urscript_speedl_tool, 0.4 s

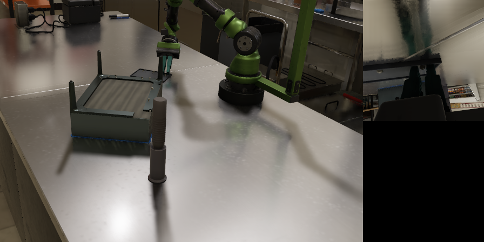R -34 582 1633, -7 68 -73, 100 0 -10, 11. Camera 604, 2 44 90, 100 -5 0

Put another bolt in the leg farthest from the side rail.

speedl(in_tool([0.004, -0.001, -0.001, 0.00, 0.00, 0.00]), a=5)
rq_move(255)
